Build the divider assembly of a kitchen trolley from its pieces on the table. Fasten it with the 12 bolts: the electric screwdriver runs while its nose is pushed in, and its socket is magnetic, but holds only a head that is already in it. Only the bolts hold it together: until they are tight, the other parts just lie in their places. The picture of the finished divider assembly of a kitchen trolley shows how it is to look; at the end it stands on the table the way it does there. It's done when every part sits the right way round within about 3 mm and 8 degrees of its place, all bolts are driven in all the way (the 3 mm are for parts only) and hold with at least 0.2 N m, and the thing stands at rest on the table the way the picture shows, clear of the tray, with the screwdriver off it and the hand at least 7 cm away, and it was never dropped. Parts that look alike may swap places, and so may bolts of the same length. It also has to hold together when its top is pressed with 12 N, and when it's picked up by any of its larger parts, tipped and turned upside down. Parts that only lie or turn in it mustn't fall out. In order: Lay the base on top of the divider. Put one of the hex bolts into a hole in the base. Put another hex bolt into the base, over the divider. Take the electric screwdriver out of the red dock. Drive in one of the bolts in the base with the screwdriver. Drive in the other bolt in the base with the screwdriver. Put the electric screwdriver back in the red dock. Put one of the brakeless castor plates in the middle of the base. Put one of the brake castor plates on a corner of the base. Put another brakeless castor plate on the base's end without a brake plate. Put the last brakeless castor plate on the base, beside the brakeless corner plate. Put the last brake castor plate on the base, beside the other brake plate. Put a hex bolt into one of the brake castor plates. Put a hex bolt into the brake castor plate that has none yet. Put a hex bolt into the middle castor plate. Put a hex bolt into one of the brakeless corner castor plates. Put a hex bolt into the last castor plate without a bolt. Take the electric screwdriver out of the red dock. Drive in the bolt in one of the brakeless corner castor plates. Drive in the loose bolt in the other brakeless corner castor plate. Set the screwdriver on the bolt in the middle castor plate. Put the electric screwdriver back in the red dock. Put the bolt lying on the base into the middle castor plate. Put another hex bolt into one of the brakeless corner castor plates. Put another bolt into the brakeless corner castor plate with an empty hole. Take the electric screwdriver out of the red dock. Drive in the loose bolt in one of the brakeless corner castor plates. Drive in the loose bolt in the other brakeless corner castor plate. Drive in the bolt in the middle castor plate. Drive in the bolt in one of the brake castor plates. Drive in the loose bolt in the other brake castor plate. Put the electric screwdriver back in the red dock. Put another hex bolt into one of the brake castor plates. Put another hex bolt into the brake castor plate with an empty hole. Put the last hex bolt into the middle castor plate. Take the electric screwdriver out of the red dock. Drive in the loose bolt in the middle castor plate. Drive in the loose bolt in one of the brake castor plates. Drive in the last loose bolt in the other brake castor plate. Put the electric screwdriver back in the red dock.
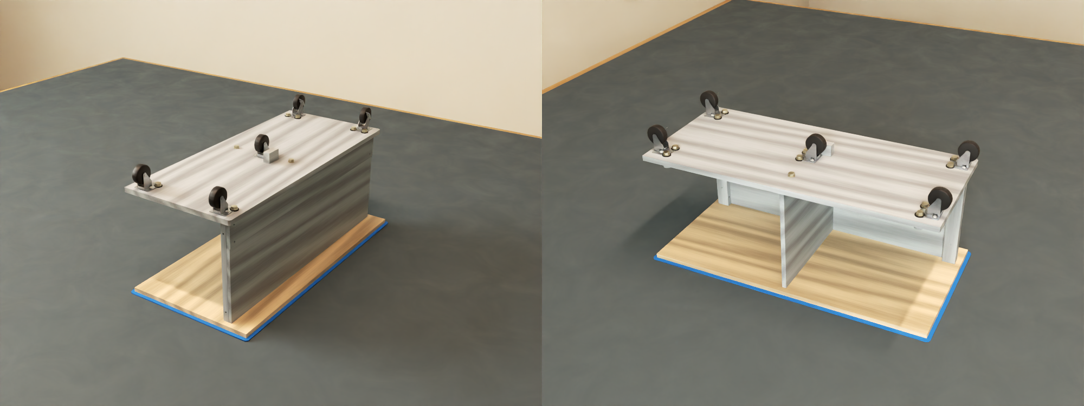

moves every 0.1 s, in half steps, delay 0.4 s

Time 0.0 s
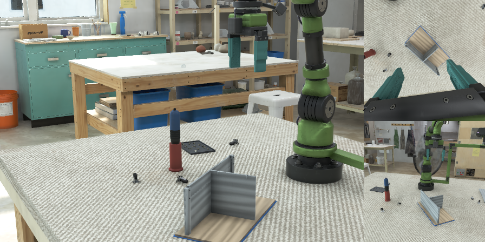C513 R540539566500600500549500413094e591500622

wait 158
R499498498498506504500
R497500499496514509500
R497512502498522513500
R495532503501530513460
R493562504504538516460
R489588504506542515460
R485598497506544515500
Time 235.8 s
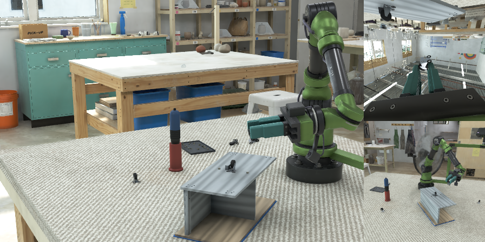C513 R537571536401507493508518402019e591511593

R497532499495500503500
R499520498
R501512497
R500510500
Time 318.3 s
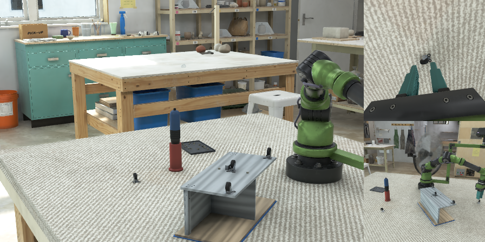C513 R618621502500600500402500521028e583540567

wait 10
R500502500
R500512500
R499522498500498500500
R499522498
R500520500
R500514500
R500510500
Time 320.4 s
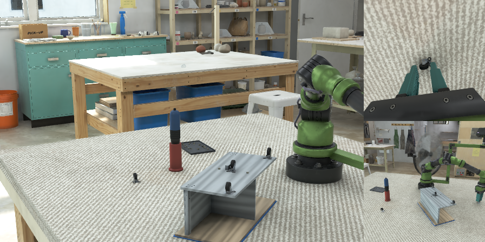C513 R618627502500600500402500520028e583542566

R500498500500500500486
hold
hold
hold
hold
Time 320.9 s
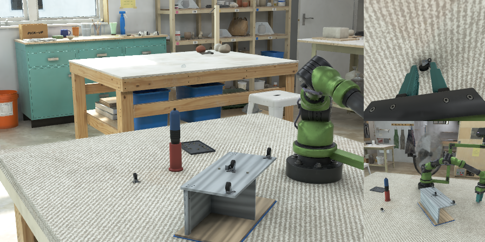C513 R618628502500600500402500520028e583543566

hold
hold
R500500500500500500494
hold
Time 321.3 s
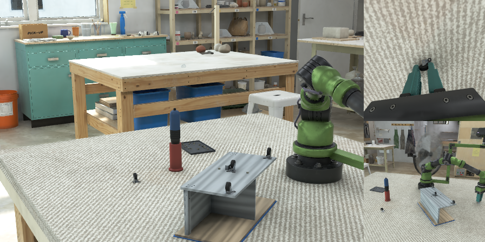C513 R618627502500600500402500520018e583543566

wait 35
R500498500
R500492500
R500484500
R498478501500502500500
R492472507498514501500
R484466516497528502500
R473456525496544505500
R462446531497558506500
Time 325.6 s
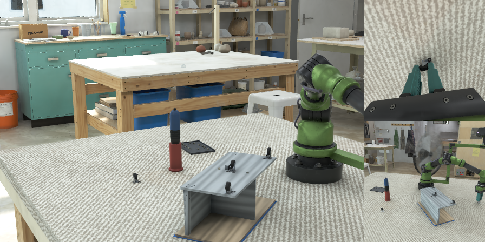C513 R618625502500600500402500521018e583542566

R454446536495566507500e484446548
R449448540494570506500
R446454542494570506500
R444460543495570507500
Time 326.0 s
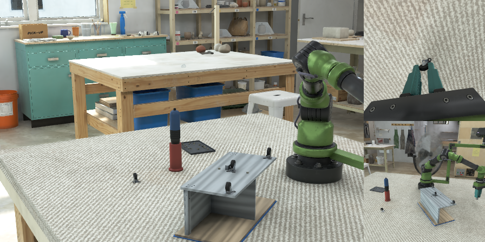C513 R614616506497600497411499545018e581534571

R442464544495572507500
R441468543494572506500
R440472544493572504500
R441476545493570504500
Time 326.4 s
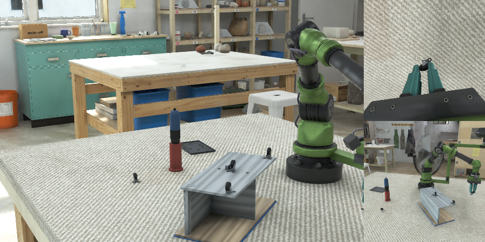C513 R602605515490599496446498584018e578522583

R442478547496570505500
R442480547496572505500
R442482547493570504500
R443484549493570504500
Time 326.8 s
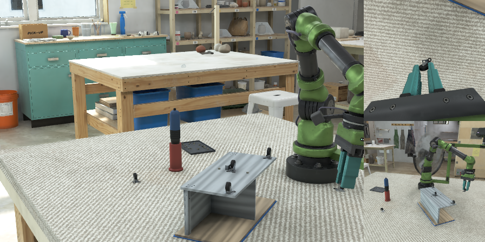C513 R589598525485599497499502600018e579513595

R444486551493570504500
R445486550492570502500
R448486550490570503500
R452486553490570503500
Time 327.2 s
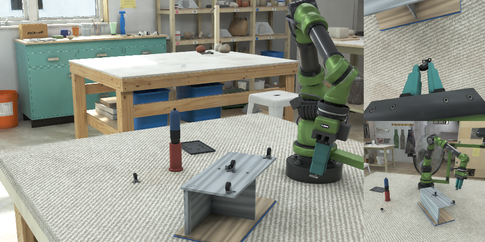C513 R576594536481598502550508586018e582507605

R452486553492570502500
R453486555492570502500
R456486555492570502500
R457484554490570503500
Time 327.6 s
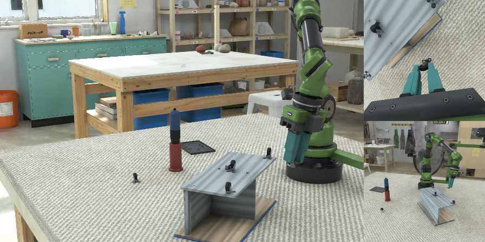C513 R565591547481598505587514547018e586503613

R461486552489570501500
R463486551489570501500
R464488553491570500500
R465492552491570500500
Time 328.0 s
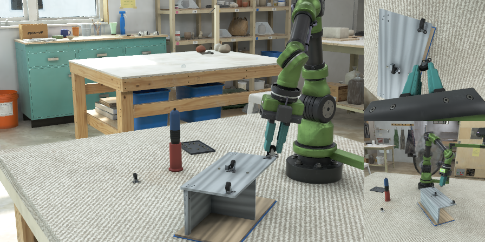C513 R555588560483598508598517493018e590501620

R468494548491570500500
R471496546491570500500
R474500547491570500500
R475504544491570500500
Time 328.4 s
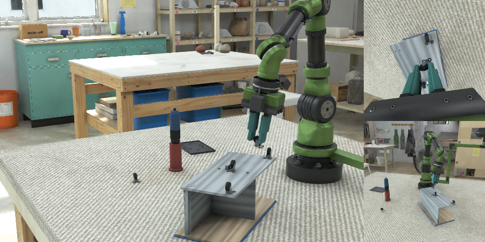C513 R546585571487599508580515442018e595500626

R477508541492570498500
R481512536491570496500
R485516530491566496500
R487518526492560498500
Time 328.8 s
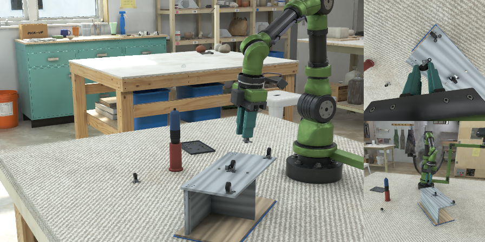C513 R540585582491599507538510408018e597499628

R490520519494550497500
R494520513495542496500
R495516507496532498500
R497512506496522498500
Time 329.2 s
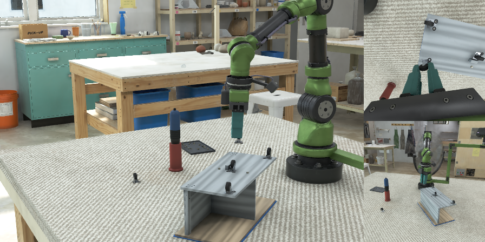C513 R536588589497600503487503401018e596499629

R498506504499512498500
R500502500500504500500
hold
hold
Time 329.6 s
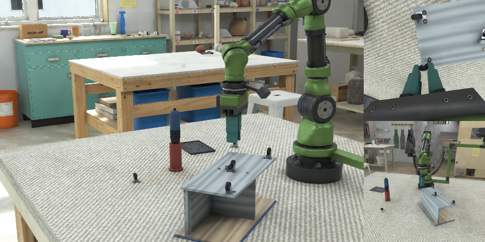C513 R535592592499600500459500409018e594499629

hold
hold
hold
hold
hold
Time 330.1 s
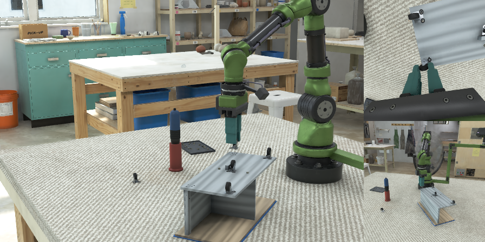C513 R535592592500600500456500410018e594499629

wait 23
R500506500
R500514500
R500516500
R498512501
R498508501
R499506498
hold
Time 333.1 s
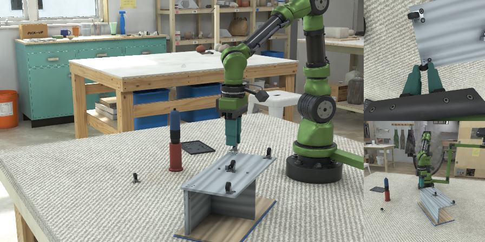C513 R535594592500600500456500410018e593500629

R502502499
hold
hold
R501502502
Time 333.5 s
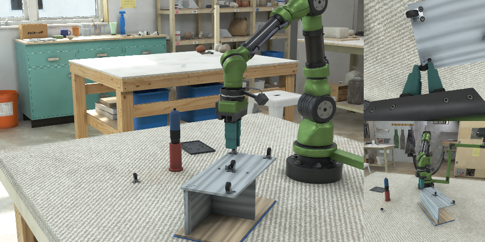C513 R535596592500600500456500410018e592500628

hold
R498502501
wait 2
R499500498
hold
R500502500
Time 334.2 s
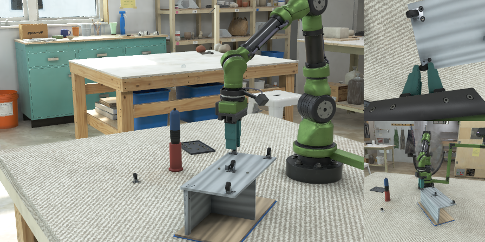C513 R535596592500600500456500410018e592500628

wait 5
R500502500500500500515
R500502500500500500509
hold
hold
hold
hold
R500498500
R500492500
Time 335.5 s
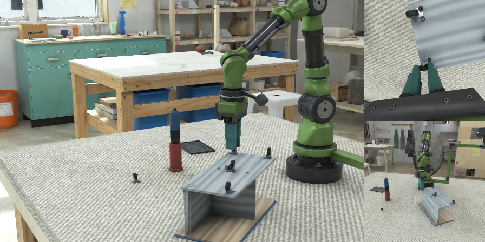C513 R534596592500600500456500410018e592500628

R500486500
R500482500
R500476500
R500472500
